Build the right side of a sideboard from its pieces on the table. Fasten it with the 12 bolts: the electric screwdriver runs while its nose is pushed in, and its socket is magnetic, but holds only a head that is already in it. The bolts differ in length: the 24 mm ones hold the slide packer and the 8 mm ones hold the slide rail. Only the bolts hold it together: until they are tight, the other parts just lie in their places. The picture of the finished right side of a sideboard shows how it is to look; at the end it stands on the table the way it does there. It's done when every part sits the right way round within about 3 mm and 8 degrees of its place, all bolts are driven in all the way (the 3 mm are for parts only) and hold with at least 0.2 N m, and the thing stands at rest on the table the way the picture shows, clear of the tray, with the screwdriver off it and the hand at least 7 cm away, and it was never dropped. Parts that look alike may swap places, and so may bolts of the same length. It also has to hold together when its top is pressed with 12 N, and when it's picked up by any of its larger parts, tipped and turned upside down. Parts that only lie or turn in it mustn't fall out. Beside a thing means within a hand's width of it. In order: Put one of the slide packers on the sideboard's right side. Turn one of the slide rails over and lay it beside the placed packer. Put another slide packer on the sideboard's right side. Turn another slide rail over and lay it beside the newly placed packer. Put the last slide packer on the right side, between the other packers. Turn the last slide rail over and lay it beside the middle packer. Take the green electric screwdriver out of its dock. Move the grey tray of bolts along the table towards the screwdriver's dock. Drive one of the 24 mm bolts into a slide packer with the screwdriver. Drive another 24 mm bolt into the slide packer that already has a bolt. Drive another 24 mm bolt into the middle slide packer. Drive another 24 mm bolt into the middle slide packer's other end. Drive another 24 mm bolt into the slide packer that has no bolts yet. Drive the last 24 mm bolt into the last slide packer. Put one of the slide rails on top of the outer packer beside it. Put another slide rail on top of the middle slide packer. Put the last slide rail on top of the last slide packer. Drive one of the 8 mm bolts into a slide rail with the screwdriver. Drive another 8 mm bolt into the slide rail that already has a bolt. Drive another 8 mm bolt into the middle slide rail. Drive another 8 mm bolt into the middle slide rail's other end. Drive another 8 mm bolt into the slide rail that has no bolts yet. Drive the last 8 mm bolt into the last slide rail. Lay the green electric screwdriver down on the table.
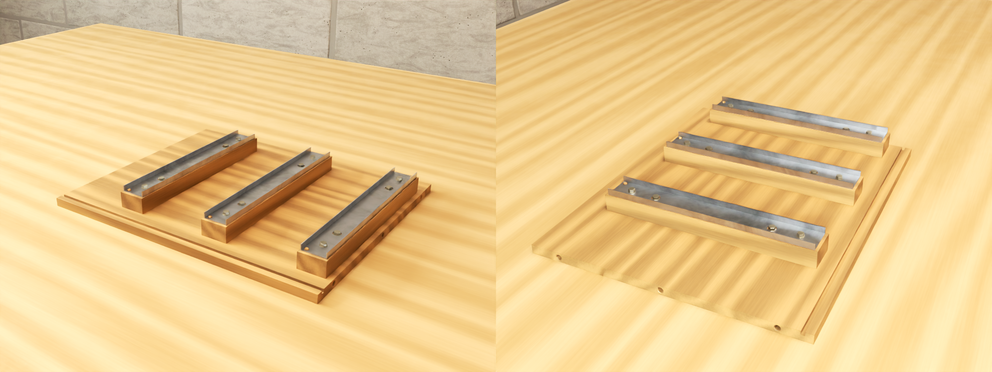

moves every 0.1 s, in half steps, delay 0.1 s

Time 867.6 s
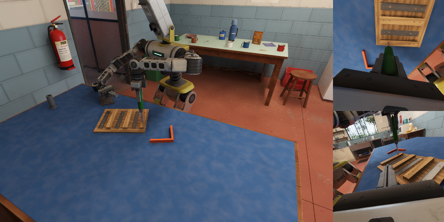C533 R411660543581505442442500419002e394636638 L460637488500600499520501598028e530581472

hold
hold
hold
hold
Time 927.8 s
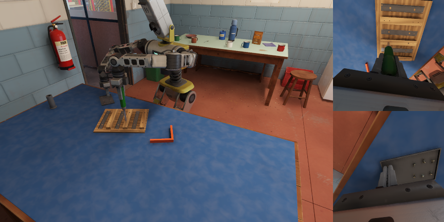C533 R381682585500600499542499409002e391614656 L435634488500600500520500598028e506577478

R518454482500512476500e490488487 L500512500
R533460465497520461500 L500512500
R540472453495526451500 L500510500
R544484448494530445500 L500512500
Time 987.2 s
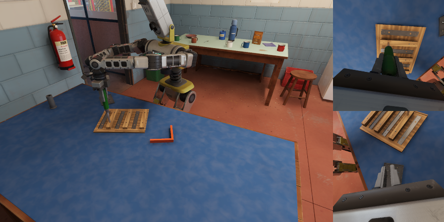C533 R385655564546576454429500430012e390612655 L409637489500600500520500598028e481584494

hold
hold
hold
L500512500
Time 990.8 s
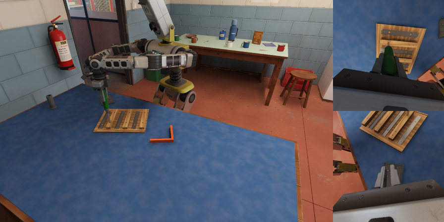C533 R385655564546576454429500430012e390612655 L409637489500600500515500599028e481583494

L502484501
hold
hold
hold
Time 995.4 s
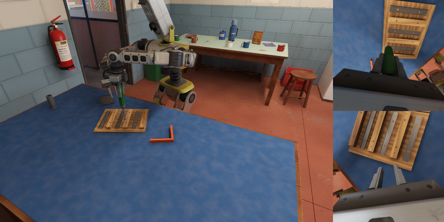C533 R410661537526586457411504455030e386620635 L439625480500600499516501599028e508574479

R562514437512524505500 L593490471
R563514435512524505504 L591490470500502500500
R564514434512524505500 L591488470
R563514435512524505504 L591490473
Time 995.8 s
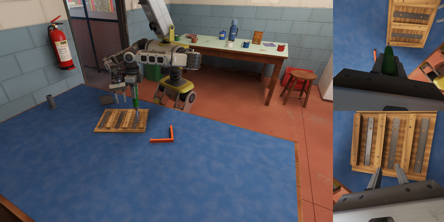C533 R426665521515591462404505474038e389624608 L461623472500600499518501598028e533576473

R562514437512524505500 L590490472501502498500
R562514437512524505504 L591490470
R562514437512522505500 L591492470500502500500e582512512
R561514441512522505500 L586492470
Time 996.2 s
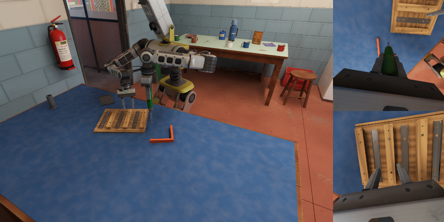C533 R438668509506595468401503490046e396626590 L479622467500600500519500598028e547578474

R549510452509518505500 L568492479
R534506466505512504500 L547494485
R517504483502506501500 L525494492
R504502495500502500505 L507496498
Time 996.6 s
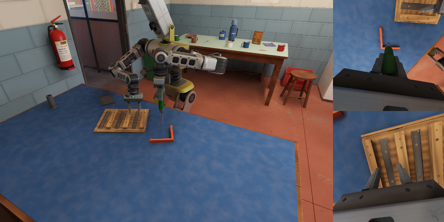C533 R448670500500596474400500502046e408625575 L492621463500600500519500598028e561582477

hold
R500500500500500500497
hold
hold
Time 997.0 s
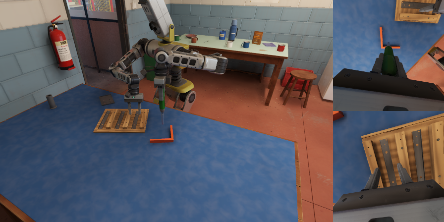C533 R448670499500597474400500502048e409625574 L493621462500600500519500598028e561582477

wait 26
R500506500500500500491
R499518502
R499530502501498498487
R498538499
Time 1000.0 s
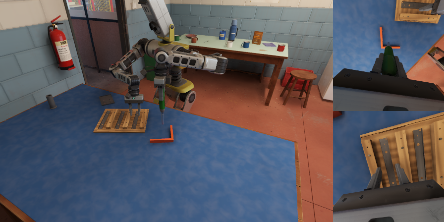C533 R448673500500597474400500502035e409626574 L493621462500600500519500598028e561582477

R500538500500500500500
R502532501
R500522500
hold
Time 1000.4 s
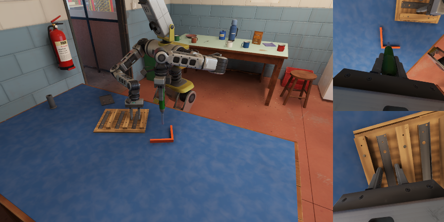C533 R448681500500597474400501502035e410629575 L493621462500600500519500598028e561582477

R500502500
R500500500500500500503
hold
R500500500500500500463
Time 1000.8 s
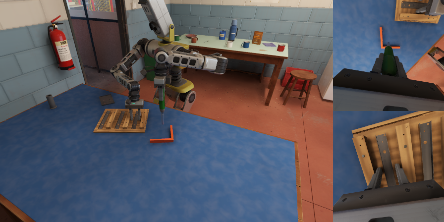C533 R448681499500597474400501502038e410629575 L493621462500600500519500598028e561582477

hold
hold
hold
hold
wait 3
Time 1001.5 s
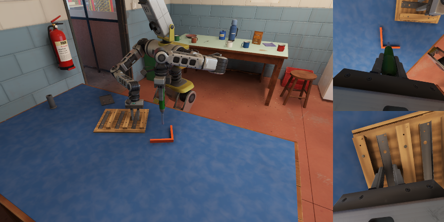C533 R448681499500597474400501501024e410629575 L493621462500600500519500598028e561582477

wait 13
R502488501
R502474501
R503454500
R508436499
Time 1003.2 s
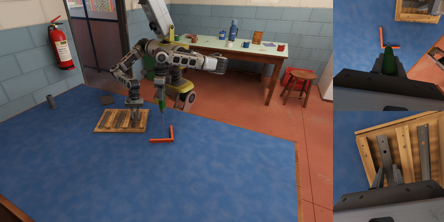C533 R448677500500597474400501501024e410628575 L493621462500600500519500598028e561582477

R530440499
R554458499
R558476497
R545488496
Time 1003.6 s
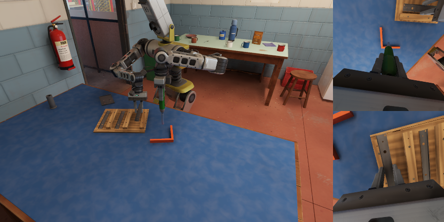C533 R456666499500597474400501501024e412623571 L493621462500600500519500598028e561582477

R524494500
R510498501
hold
hold
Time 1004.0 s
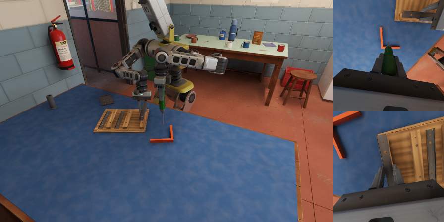C533 R461665499500597474400501501024e415623568 L493621462500600500519500598028e561582477

hold
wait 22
R500504500
R499522502
R499538502
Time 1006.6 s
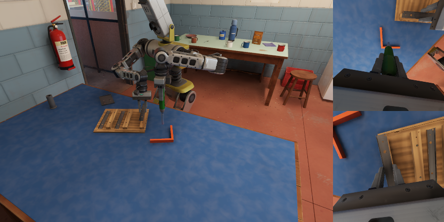C533 R461667499500597475400501501024e415624568 L493621462500600500519500598028e561582477

R500546500499500502500
R500544500500500503500
R500532500
R502520501
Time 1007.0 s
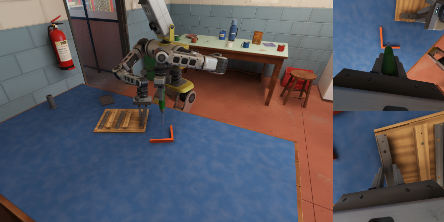C533 R461675499499597475400499501024e416627569 L493621462500600500519500598028e561582477

R502510501
hold
R499506502
R497506503
R497506500
R497506497
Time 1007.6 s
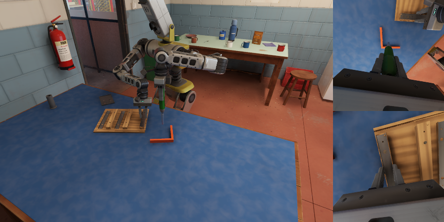C533 R461677499499597474400500502024e416628569 L493621463500600500519500598028e561582477

R503506497
R504508498
R503508503
R500508506
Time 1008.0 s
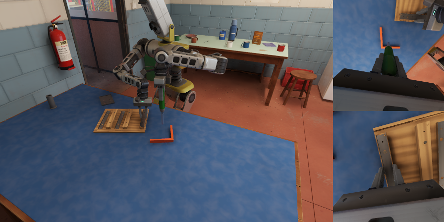C533 R461677499499597474400499502024e417628569 L492621463500600500519500598028e561582477

R496508505
R494508500
R497508497
R501508496
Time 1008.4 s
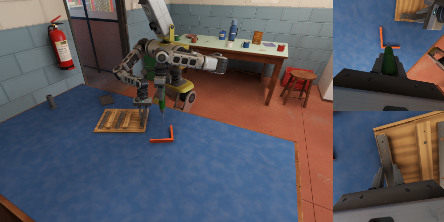C533 R461677499500597474400500502024e416628570 L493620463500600500519500598028e561582477

R503508500
R504508501
R502508501
R499506502
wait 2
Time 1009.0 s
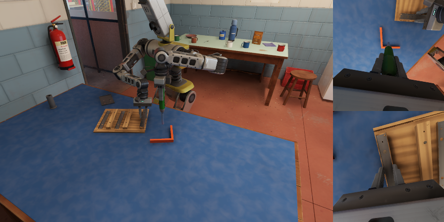C533 R461677499499597474400500502024e416628569 L493621463500600500519500598028e561582477

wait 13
R500506500500500500514
R500506500500500500507
hold
hold
hold
hold
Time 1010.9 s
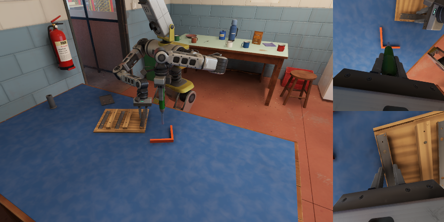C533 R461677499499597475400500502031e416628569 L493621463500600500519500598028e561582477

hold
R502492501
R500484500
R499486489
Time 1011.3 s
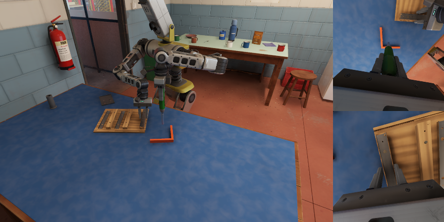C533 R461677499499597474400500502031e416628569 L493621462500600500519500598028e561582477

R500492476503500500484
R501494459504500498500
R500494448504500498500
R499496452506500500500
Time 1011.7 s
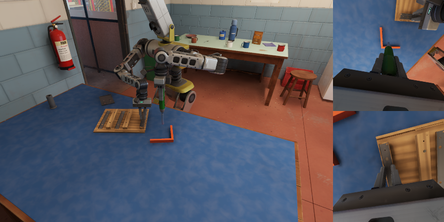C533 R461675492500597477400500502015e420625566 L493621462500600500519500598028e561582477

R498496462
R498500477
R499506492
R500508500500500500500
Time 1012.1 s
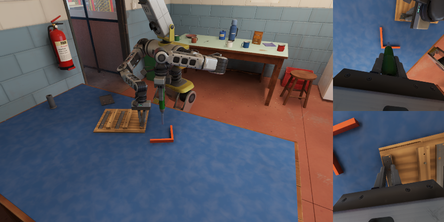C533 R461674485500598479400500502015e427622560 L493621462500600500519500598028e561582477

R500506500
R500506500
R499508502
R499506502
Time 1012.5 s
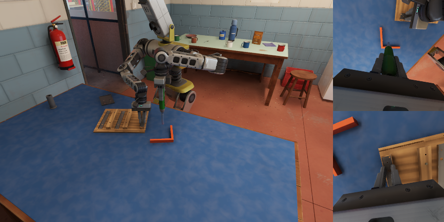C533 R461676485500598479400500502015e427622560 L493621462500600500519500598028e561582477

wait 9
R499502502
R499500502500500500497
hold
R502500501
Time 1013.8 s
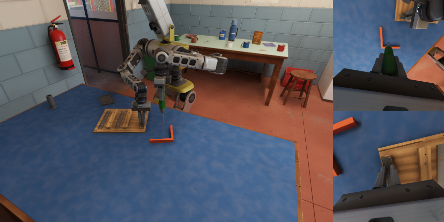C533 R460676485500598479400500502012e427623561 L493621462500600500519500598028e561582477

R502500501501500498488
hold
R500500500500500500500
R500502500
R500506500
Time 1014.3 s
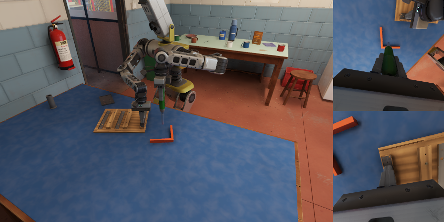C533 R461676485501598479400501502000e427623561 L493621462500600500519500598028e561582477

R500508500
R500506500
hold
hold
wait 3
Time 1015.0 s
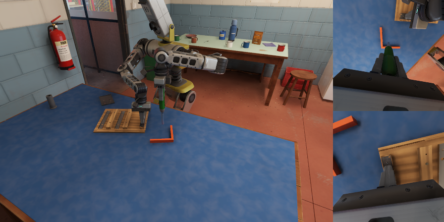C533 R461677485500598479400501502000e427623561 L493621463500600500519500598028e561582477

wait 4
R500504500
R500494500
R500484506
R500484524503500500500
R501494545508500499515
R503502568514500499500
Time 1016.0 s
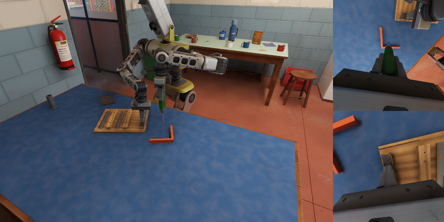C533 R461674488500598480400501502000e425622561 L493621462500600500519500598028e561582477

R502502584518500500500
R502502591518500500500e468522528
R501502588518500500500
R500500571516500500500
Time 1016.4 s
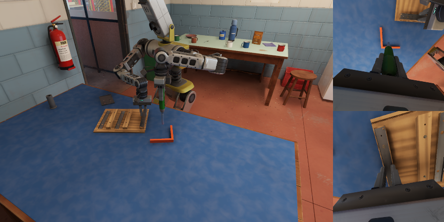C533 R461675505501600491400501502015e418626567 L493621462500600500519500598028e561582477

R501500551511500499500
R501506527
R501508508
R500508500502500501500
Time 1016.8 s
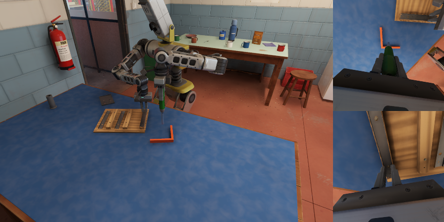C533 R461675516501600499400501502015e414628571 L492620462500600500519500598028e561582477

R500506500
R500506500
R500508500
hold
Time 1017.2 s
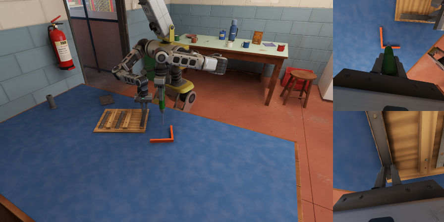C533 R461676516501600500400501502015e414629571 L493620463500600500519500598028e561582477

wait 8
R500506500
R500502500
R500500500500500500497
hold
R500500500500500500485
R500502500
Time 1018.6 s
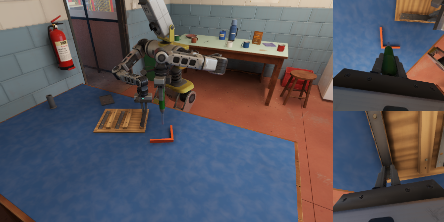C533 R461676516500600500400500502012e414629571 L493621462500600500519500598028e561582477

hold
R500504500
R500506500
R500506500
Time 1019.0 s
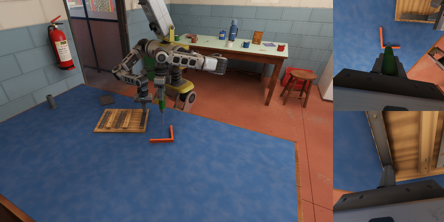C533 R461677516500600500400500502000e415629571 L493621462500600500519500598028e561582477

R500506500
R500508500
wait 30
R500506500
R500492500
R499476502498500499514
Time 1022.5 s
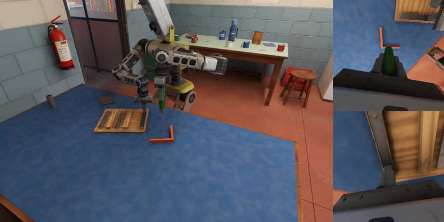C533 R461677516500600500400500502000e415629571 L493621463500600500519500598028e561582477

R482458493496500499508
R460452485492500501505
R440470475489500501500
R422492468486500501523
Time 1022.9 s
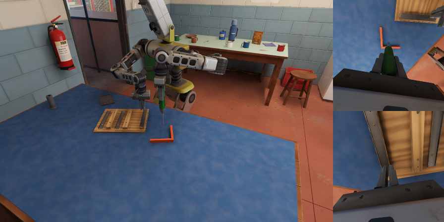C533 R457669515501600497400501502007e411625571 L493621462500600500519500598028e561582477

R414504466484500500500
R412504464483500501512
R413504463483500501500
R413504463483500501505
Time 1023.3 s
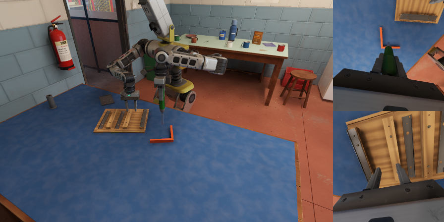C533 R439669507500599485400500502042e404623577 L492621462500600500519500598028e561582477

R430504472486500501500
R450502481490500502500
R472500489
hold
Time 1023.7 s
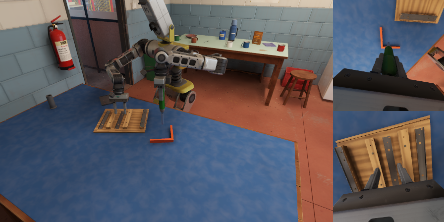C533 R424670501499597476400500501047e400622582 L492621462500600500519500598028e561582477

hold
hold
R500502500
hold
hold
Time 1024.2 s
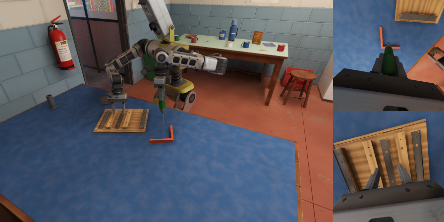C533 R422670500499597475400499502047e400622582 L493621462500600500519500598028e561582477

hold
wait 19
R500506500498500499491
R500518500498502499500
R499530502500502500494
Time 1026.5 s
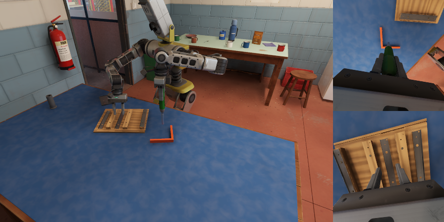C533 R422672500499597474400500502038e400623582 L493621462500600500519500598028e561582477

R502538501501502498500
R500538500
R500534500
R500524500
